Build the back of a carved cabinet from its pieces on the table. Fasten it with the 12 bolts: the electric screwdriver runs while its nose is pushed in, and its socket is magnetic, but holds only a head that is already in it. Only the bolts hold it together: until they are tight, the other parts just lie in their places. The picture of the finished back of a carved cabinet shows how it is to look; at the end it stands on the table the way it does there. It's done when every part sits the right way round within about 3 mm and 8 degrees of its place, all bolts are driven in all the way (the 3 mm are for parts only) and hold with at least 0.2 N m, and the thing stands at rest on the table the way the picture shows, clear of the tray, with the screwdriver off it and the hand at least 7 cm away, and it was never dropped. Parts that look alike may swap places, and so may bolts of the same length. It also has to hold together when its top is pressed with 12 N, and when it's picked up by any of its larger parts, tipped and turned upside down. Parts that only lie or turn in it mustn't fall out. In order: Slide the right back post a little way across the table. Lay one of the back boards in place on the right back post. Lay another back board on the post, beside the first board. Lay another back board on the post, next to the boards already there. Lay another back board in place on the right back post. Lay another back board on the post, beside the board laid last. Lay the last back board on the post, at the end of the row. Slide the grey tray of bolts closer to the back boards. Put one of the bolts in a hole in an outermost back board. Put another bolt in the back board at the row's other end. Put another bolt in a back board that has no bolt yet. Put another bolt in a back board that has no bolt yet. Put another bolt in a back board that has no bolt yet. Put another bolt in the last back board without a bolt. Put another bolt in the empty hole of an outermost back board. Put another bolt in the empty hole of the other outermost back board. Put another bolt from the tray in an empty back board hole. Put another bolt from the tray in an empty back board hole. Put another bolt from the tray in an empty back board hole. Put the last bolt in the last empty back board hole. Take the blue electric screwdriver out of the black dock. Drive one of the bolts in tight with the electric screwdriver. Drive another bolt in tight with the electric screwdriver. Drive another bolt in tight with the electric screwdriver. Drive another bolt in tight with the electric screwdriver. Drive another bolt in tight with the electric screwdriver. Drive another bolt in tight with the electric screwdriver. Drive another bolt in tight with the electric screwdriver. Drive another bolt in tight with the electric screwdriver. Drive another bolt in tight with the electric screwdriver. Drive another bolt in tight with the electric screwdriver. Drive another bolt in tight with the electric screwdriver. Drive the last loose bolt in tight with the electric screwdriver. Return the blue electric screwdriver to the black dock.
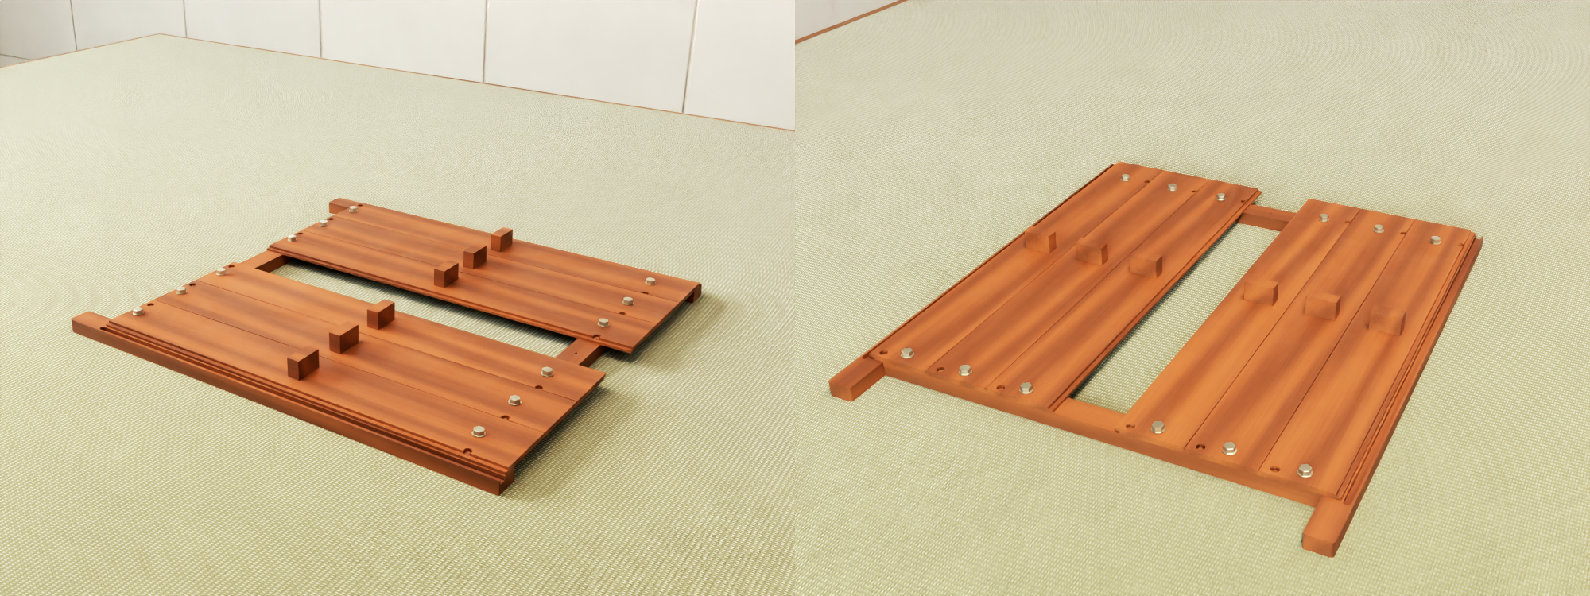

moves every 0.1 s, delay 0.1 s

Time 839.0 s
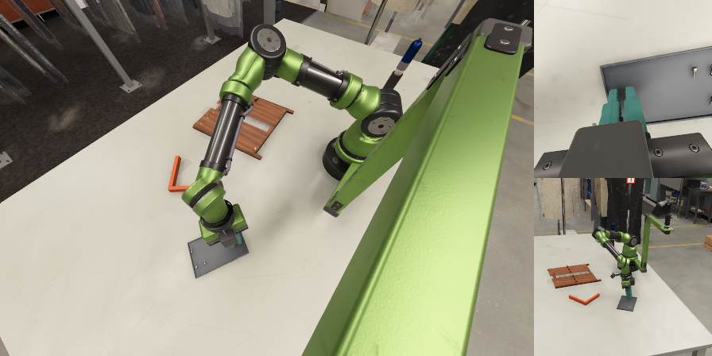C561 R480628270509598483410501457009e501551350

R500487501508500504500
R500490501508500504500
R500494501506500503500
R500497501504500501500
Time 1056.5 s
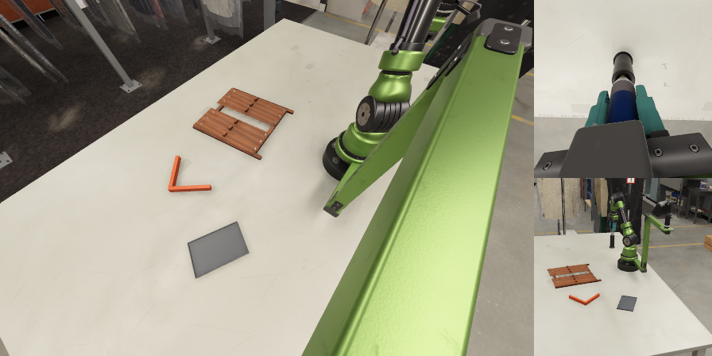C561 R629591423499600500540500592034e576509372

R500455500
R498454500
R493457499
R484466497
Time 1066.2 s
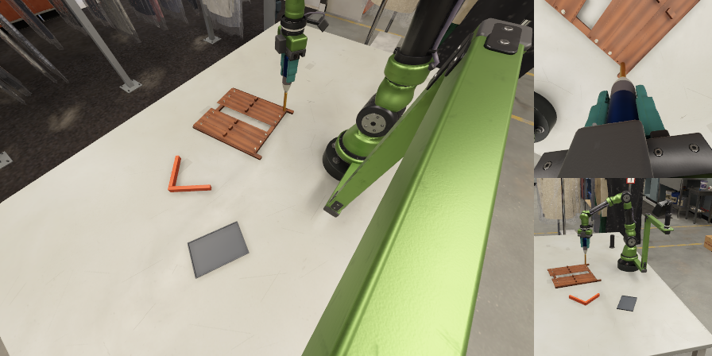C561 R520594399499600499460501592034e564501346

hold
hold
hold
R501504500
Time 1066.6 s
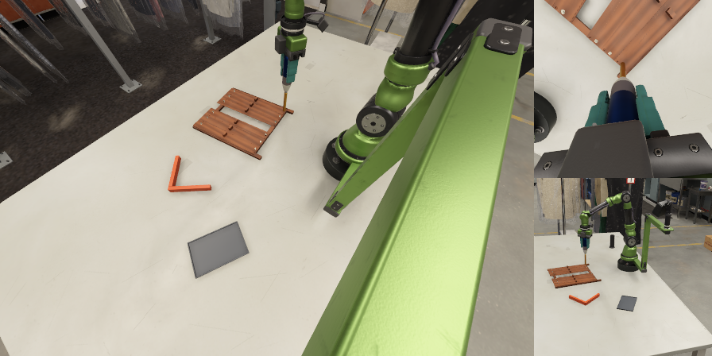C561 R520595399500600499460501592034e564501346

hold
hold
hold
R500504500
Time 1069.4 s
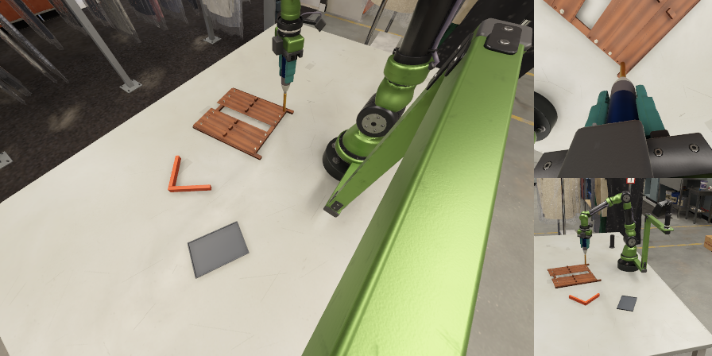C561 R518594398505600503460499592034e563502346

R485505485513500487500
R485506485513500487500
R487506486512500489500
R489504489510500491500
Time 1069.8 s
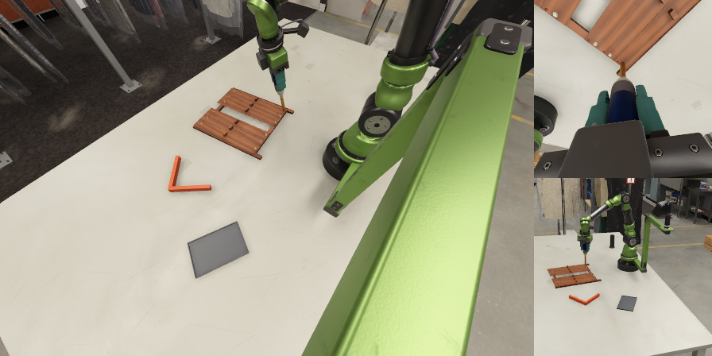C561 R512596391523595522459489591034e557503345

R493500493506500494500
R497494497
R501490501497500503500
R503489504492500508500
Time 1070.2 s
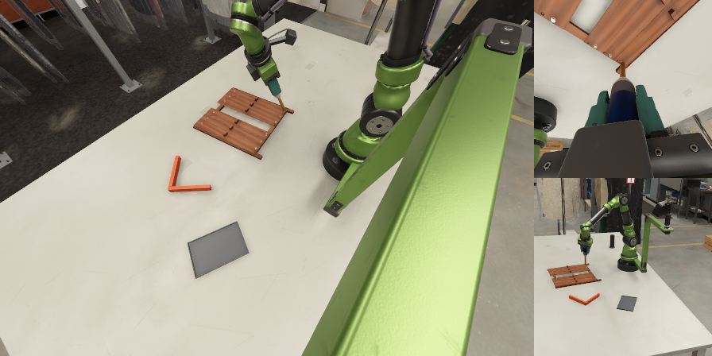C561 R509596388532590531458484589034e552504345

R506490506489500511500
R508492507488500512500
R508493508487500512500
R508495508487500512500
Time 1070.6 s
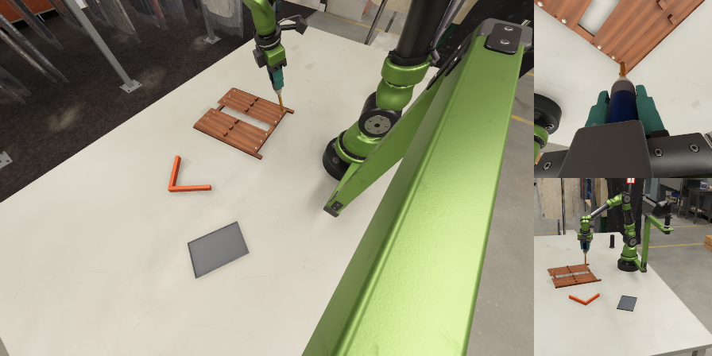C561 R511592390518597517460492591034e560502344

R507497507489500511500
R505498506492500509500
R503498504496500505500
R501499501498500502500
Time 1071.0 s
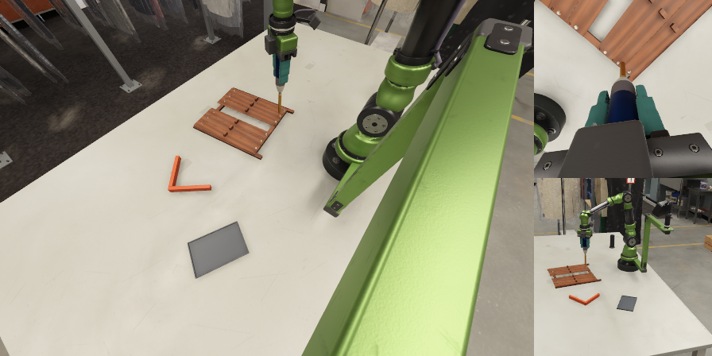C561 R513591393502600500460501592034e564501344

hold
hold
hold
hold
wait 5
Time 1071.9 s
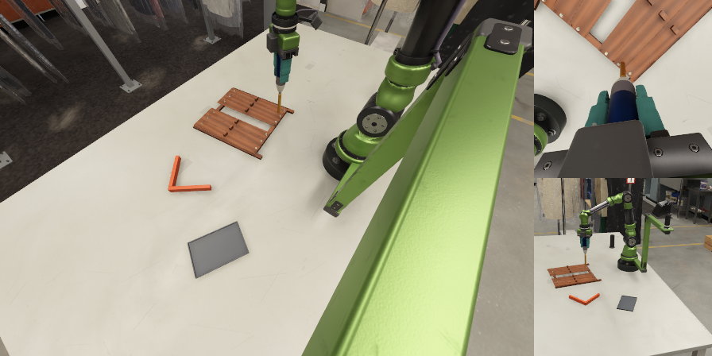C561 R514591393500600498460501592034e564501345

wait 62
R501500499
R502500497
R503501496
R503502495
R502503497
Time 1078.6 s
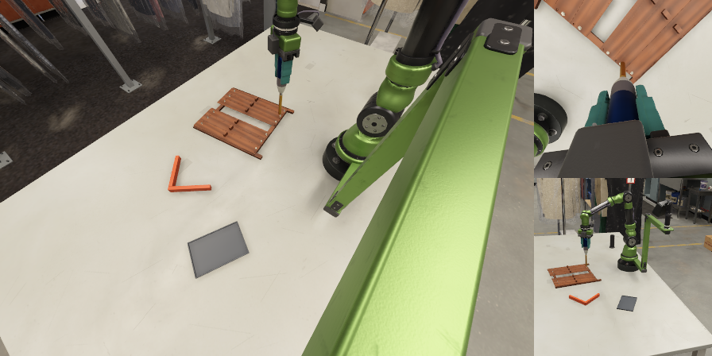C561 R515592392500600498460501592034e565501344

R501503498
R501503499
R501503499
R501504500
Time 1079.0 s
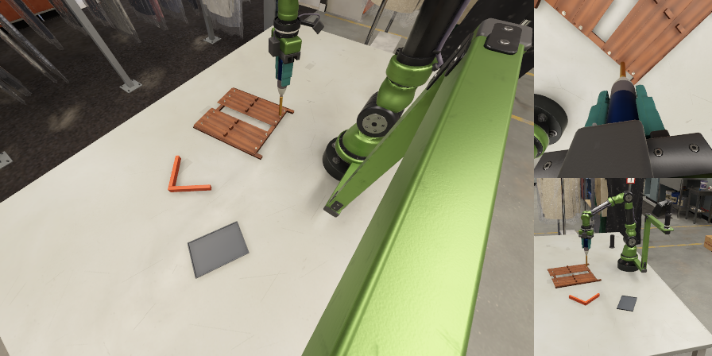C561 R515593392500600499460501592034e566501344

R501505500
R501506500
hold
R500505499
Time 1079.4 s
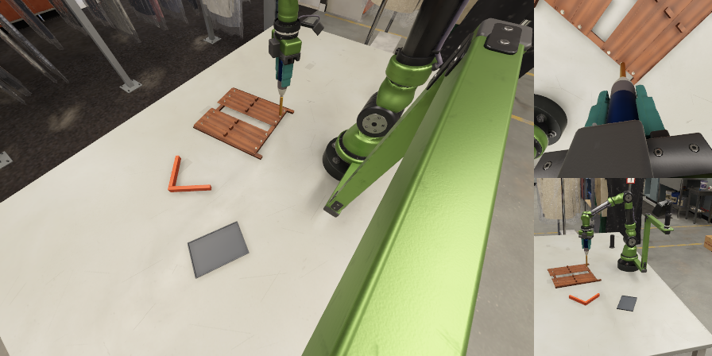C561 R515594392500600499460501592034e565501344

hold
hold
hold
R499505499
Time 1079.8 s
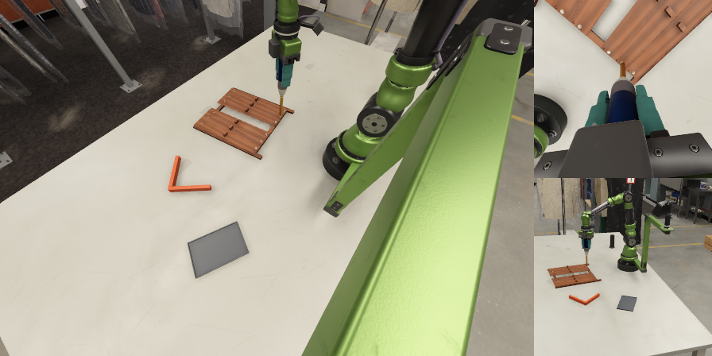C561 R515594391501600498460502592034e565501344

hold
hold
hold
R499506499
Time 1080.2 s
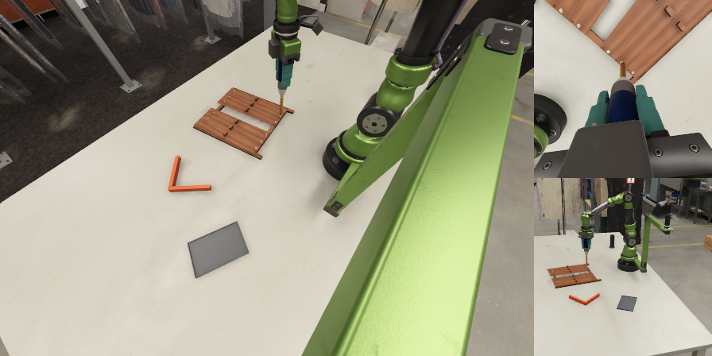C561 R515594392501600499460501592034e565501344

R500506500
hold
hold
hold
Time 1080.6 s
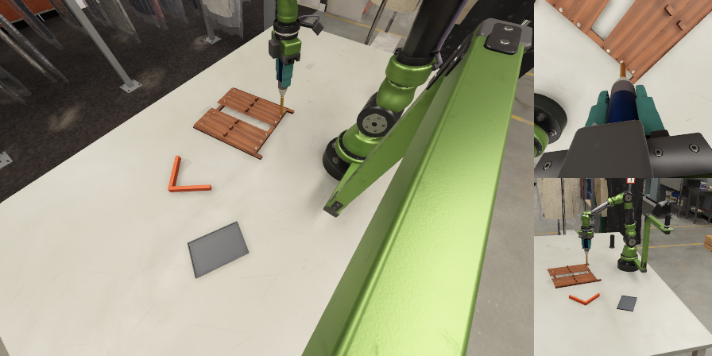C561 R515594391502600499460502592034e565501344

R501507501
hold
R501508498
hold
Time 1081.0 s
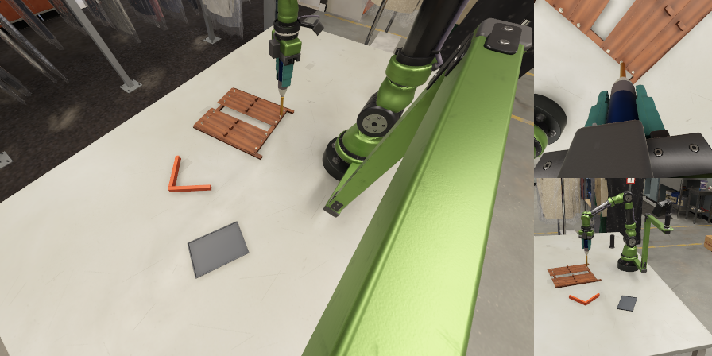C561 R516594392502600499460502592034e565501344

hold
hold
hold
hold
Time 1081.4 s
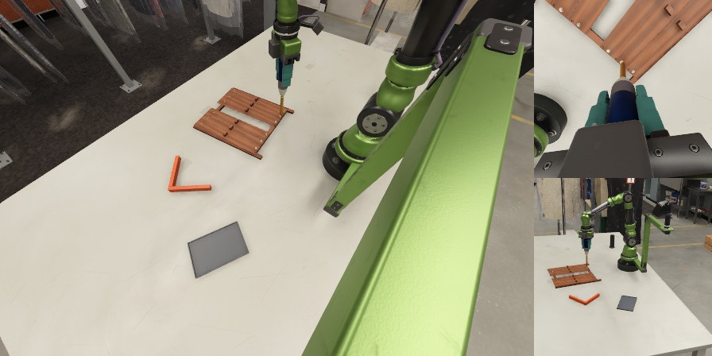C561 R515594392501600499460502592034e565501344

R500509501
hold
hold
hold
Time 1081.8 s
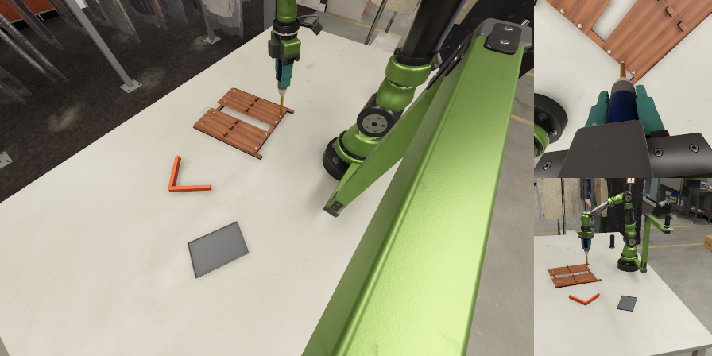C561 R515594391501600498460503592034e565501344

R502509501
hold
hold
hold
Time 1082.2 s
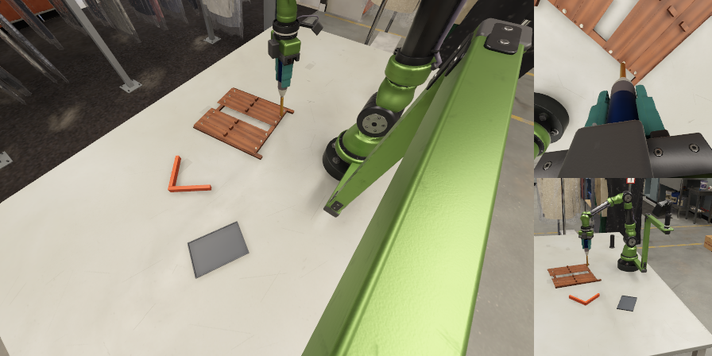C561 R515594391501600497460503592034e564501344

hold
hold
hold
hold
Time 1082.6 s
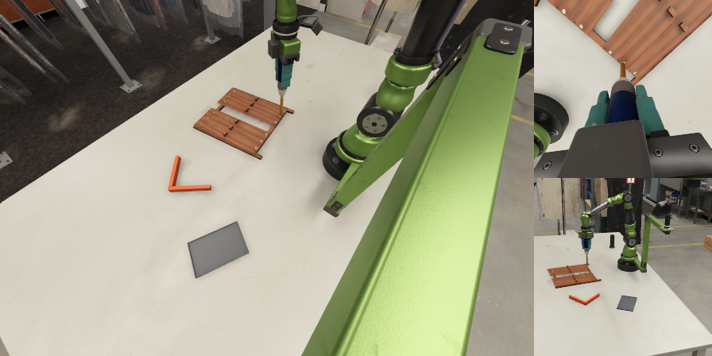C561 R515594391501600497460503592034e565501344

hold
hold
hold
hold
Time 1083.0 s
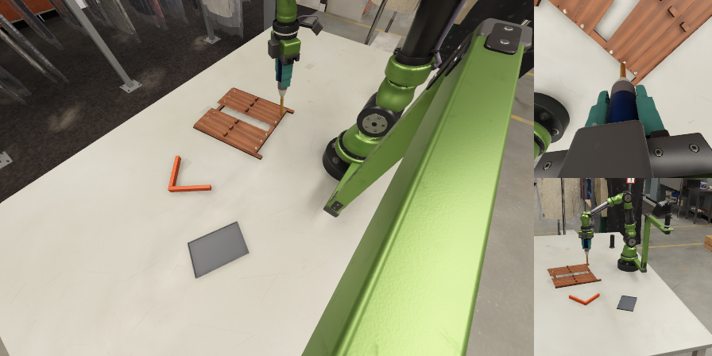C561 R515594391501600496460504592034e564501344

hold
hold
hold
hold
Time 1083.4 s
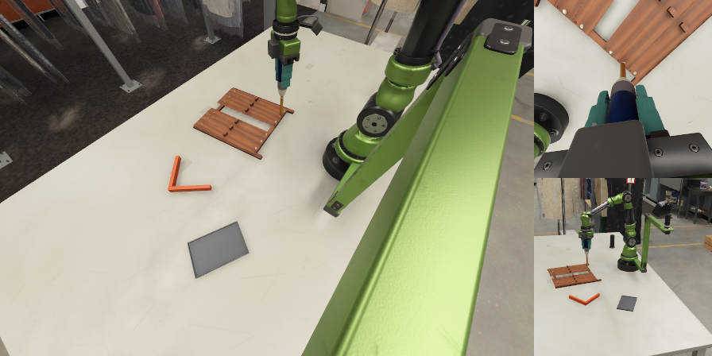C561 R515594391501600497460503592034e564501344

R503509501
hold
hold
hold
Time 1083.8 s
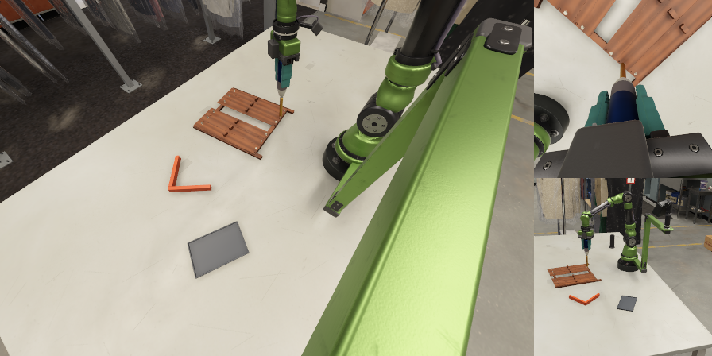C561 R514594391500600497460503592034e564501344

hold
hold
hold
hold
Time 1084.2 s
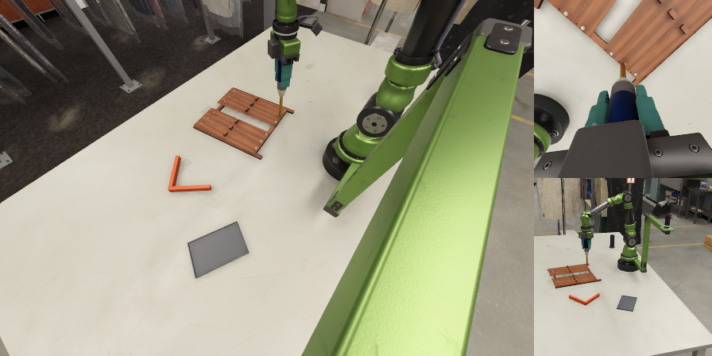C561 R514594391499600497460503592034e564501344

hold
hold
hold
hold
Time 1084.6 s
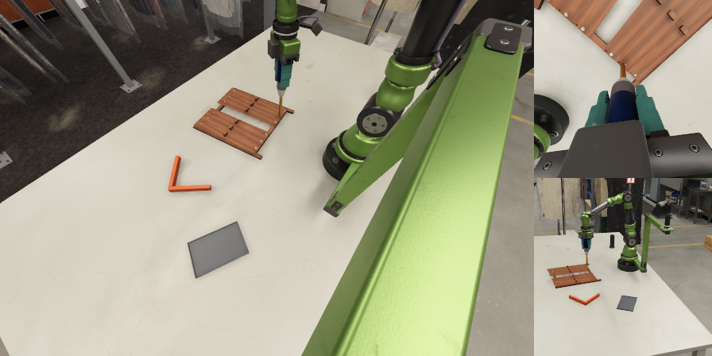C561 R514594391499600497460502592034e565501344

hold
hold
hold
hold
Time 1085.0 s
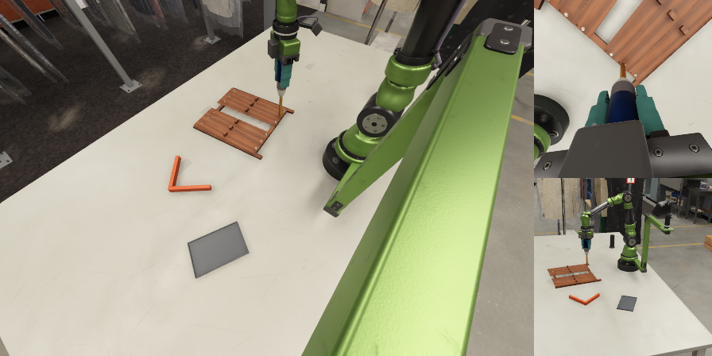C561 R514594391499600497460502592034e564501344

hold
hold
hold
hold
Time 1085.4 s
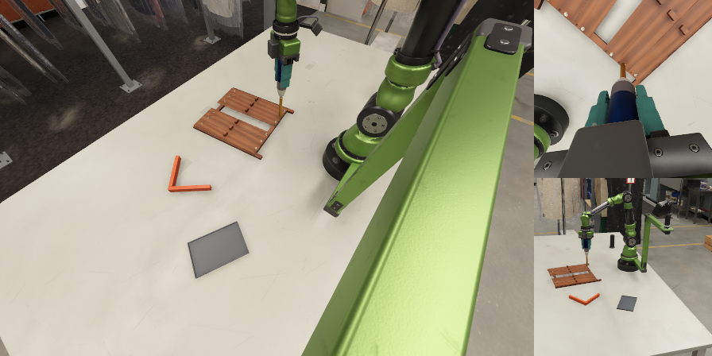C561 R514594391499600497460502592034e565501344

hold
hold
R500509501
hold
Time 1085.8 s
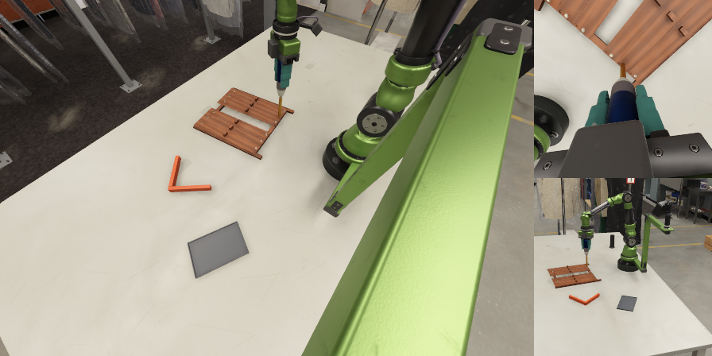C561 R514594391498600498460501592034e565501344

hold
hold
hold
hold
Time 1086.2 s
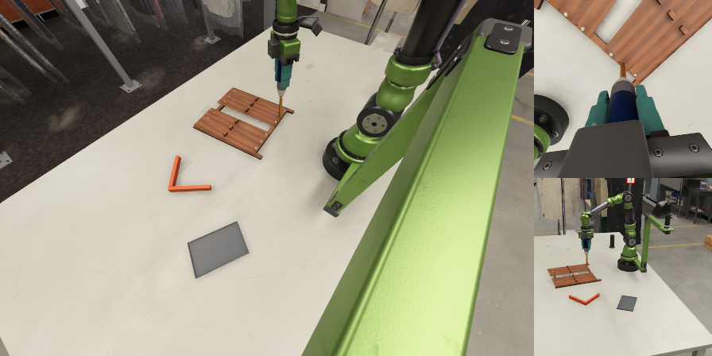C561 R514594391499600497460502592034e565501344

hold
hold
hold
hold
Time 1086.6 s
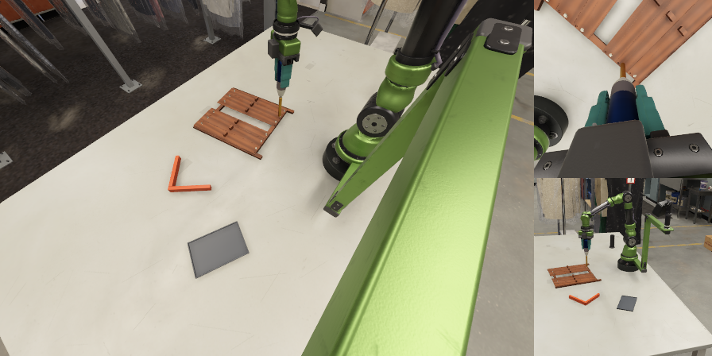C561 R514594392499600498460501592034e565501344

hold
hold
hold
hold
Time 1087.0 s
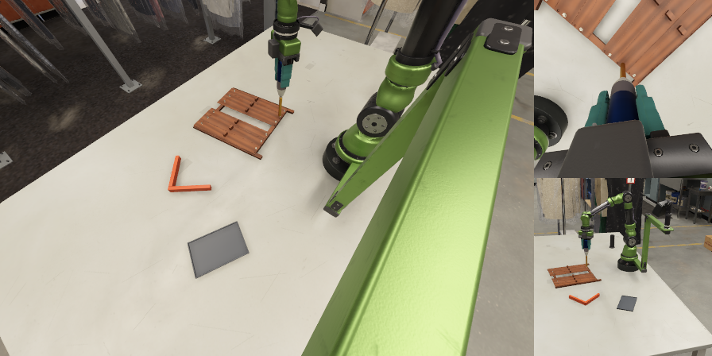C561 R515594392499600498460501592034e565501344

hold
hold
hold
hold
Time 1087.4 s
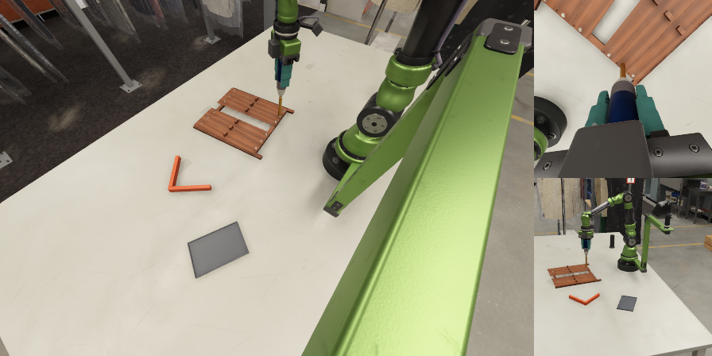C561 R515594392499600499460500592034e565501344

hold
hold
R502508502502500500500
hold
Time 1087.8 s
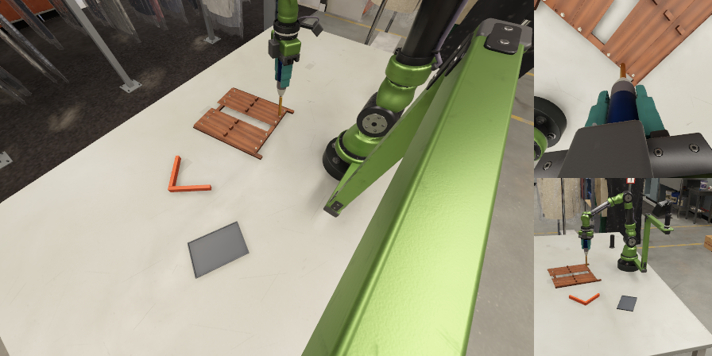C561 R515594392499600499460501592034e565501344

hold
hold
hold
hold
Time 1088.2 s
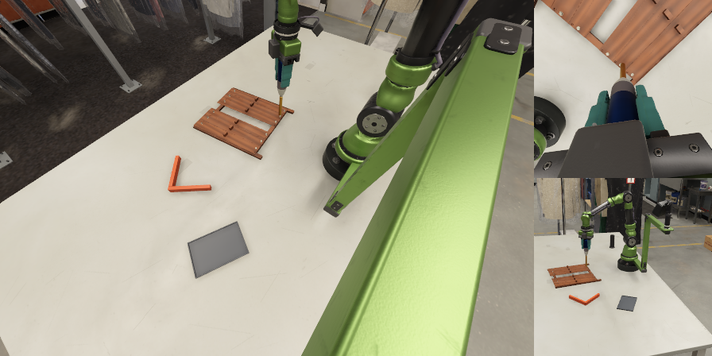C561 R515594392500600500460500592034e565501344

hold
hold
hold
hold
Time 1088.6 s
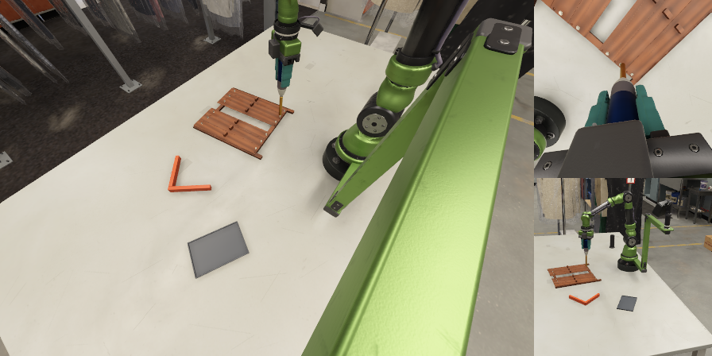C561 R515594392501600500460501592034e565501344

hold
R502508502
hold
hold
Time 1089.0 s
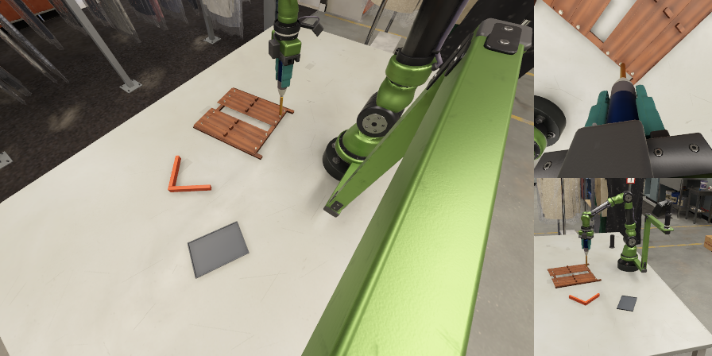C561 R515594392501600499460501592034e565501344

hold
hold
hold
hold
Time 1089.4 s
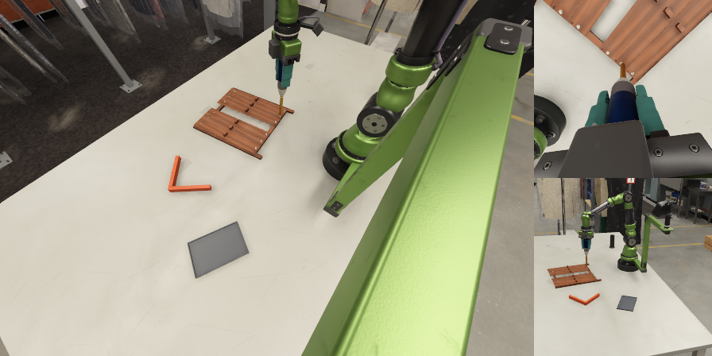C561 R515594392501600499460501592034e565501344

R499506501
R502504501502500498500
R496503494503500494500
R489502491506500492500
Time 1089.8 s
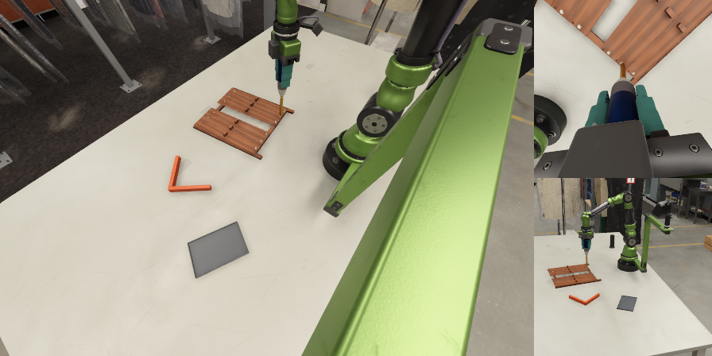C561 R515594391502600499460502592034e565501344

R485504491510500489500
R483506490510500485500
R483507488510500483500
R483507489510500484500e465509502
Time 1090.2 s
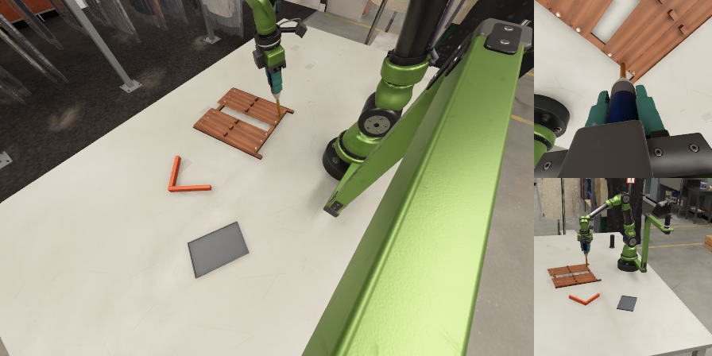C561 R508595387520597511460497592034e558502345

R486507490509500486500
R488505492508500489500
R494500496504500494500
R500494499500500499500
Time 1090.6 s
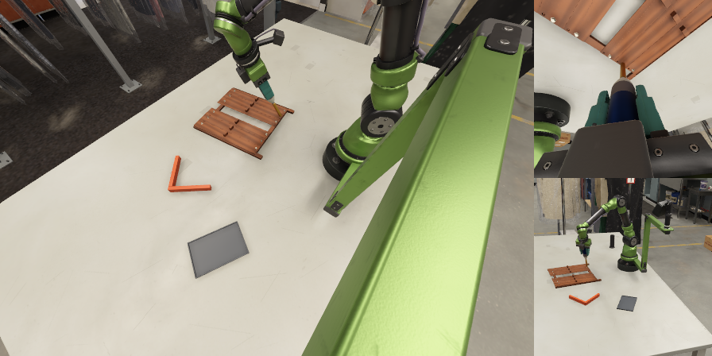C561 R502597383537590523459493591034e545506346

R507490503497500505500
R513489505494500510500
R517490507491500513500
R519491508490500514500
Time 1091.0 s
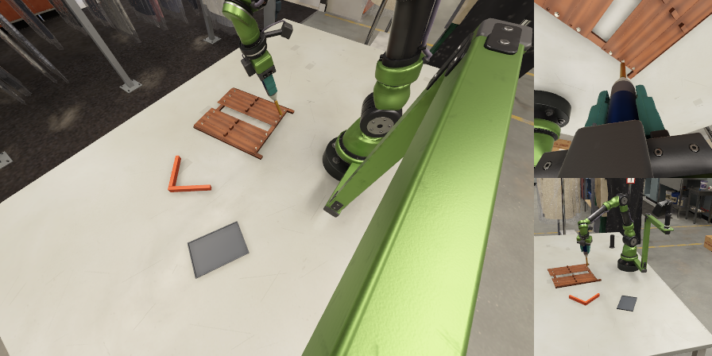C561 R506593384528595517459495591034e551504345

R520494509490500515500
R520496509490500515500
R516497507492500512500
R512497505495500508500
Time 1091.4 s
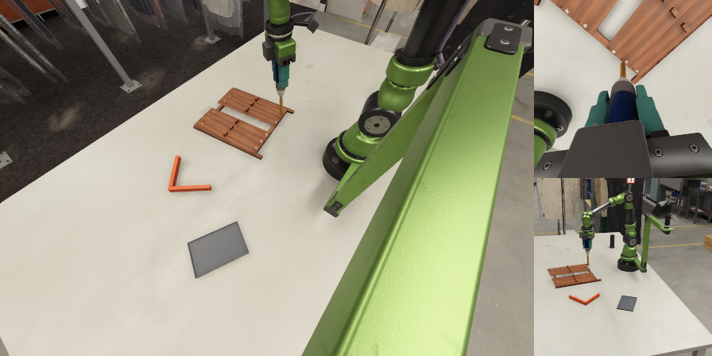C561 R514591388506600502460500592034e565501343

R507498503497500504500
hold
hold
hold
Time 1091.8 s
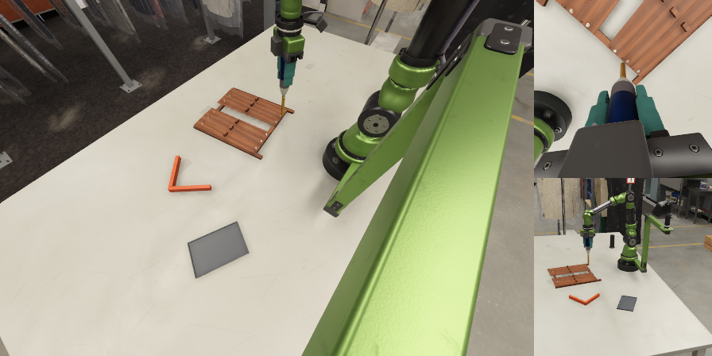C561 R516591389500600499460501592034e569501341

hold
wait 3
R500500500500500501500
hold
hold
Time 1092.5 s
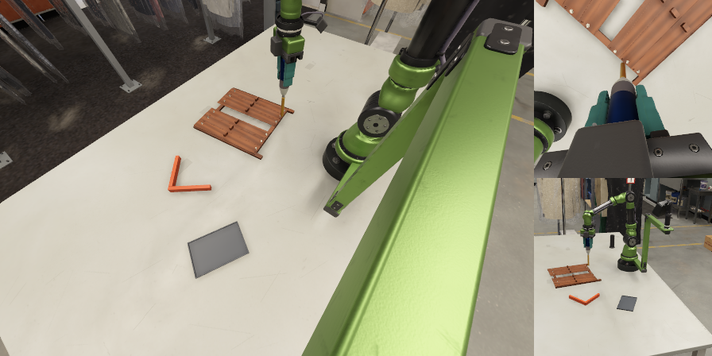C561 R516591389500600499460501591034e568501341

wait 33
R499499502
R498500504
R498502506
R497503506
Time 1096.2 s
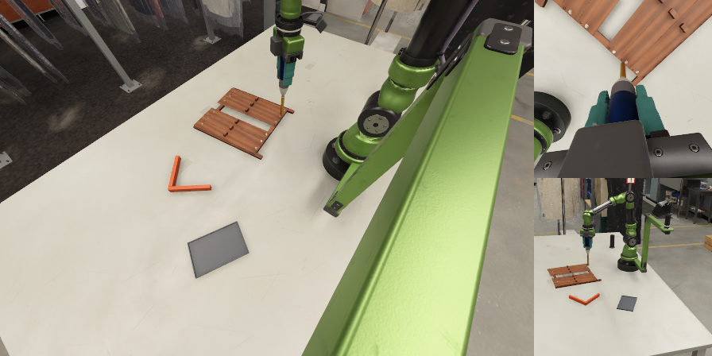C561 R516591390500600499460501591034e568501342

R498502504
R499502502
R500503500
R500503500
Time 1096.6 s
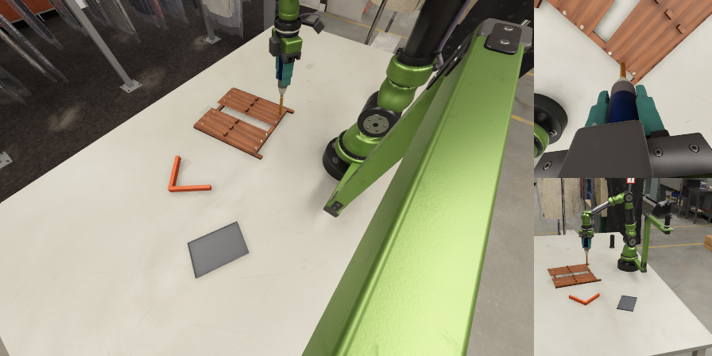C561 R515593391500600499460501591034e566501343

R500503500
R500502500
R500503500
hold
